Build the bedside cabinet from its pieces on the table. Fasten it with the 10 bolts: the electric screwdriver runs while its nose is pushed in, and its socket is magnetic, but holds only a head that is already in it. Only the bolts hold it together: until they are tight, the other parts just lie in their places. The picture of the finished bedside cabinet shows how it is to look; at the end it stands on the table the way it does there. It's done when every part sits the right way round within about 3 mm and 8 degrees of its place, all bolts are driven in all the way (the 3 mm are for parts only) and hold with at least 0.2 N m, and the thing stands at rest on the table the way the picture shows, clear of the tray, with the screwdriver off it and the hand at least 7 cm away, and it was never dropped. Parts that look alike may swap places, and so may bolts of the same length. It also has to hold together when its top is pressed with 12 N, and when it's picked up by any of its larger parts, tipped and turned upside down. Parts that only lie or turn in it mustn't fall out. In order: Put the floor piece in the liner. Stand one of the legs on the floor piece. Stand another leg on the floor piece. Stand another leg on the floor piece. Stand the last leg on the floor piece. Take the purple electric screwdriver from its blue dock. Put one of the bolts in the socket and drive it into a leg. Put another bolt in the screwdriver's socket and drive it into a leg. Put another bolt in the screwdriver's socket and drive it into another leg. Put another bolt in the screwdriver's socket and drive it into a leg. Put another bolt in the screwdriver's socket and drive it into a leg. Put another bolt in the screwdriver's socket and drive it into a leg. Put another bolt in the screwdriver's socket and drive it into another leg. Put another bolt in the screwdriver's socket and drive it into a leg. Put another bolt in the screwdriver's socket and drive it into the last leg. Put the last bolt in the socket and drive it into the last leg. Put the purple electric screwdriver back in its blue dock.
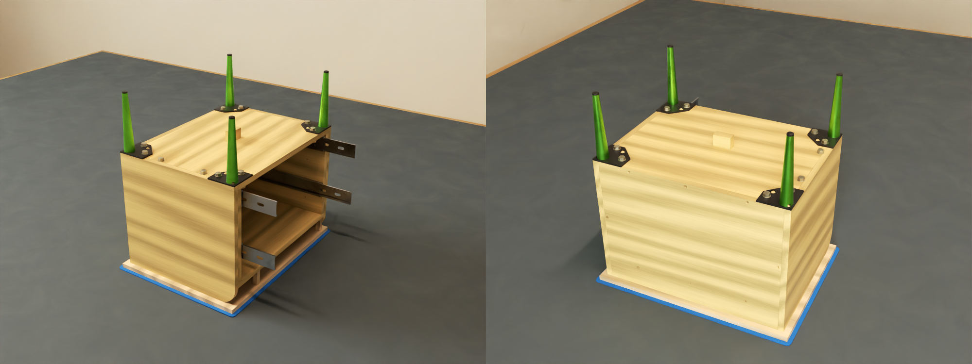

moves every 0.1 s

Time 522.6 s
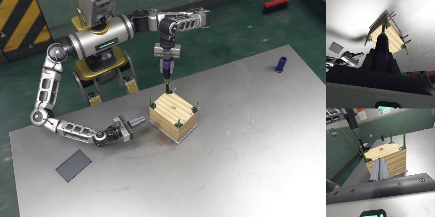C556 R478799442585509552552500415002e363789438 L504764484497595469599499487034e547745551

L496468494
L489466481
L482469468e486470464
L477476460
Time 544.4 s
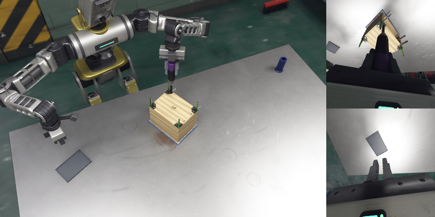C556 R397773399500600500552501414012e342744436 L509769484497595469599499488033e547757549

L500503500
L500504500
hold
hold
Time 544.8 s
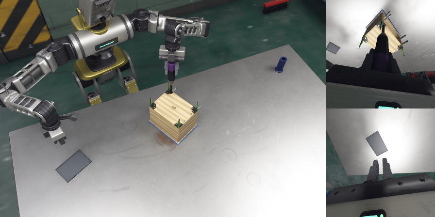C556 R397773399500600500552501414012e342744436 L509769484497595469599499488033e547757549

hold
hold
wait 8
Le499508497
hold
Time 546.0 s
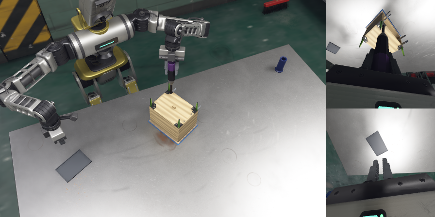C556 R397773399500600500552501415012e342744436 L509769484497595469599499488033e547759548

hold
hold
hold
hold
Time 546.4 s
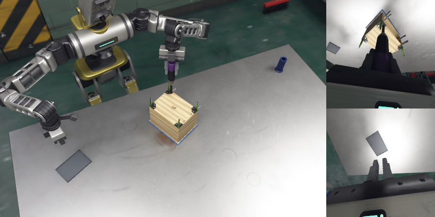C556 R397773399500600500552501414012e342744436 L509769484497595469599499488033e547759548

hold
hold
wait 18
L500501500
L500497500e501495501
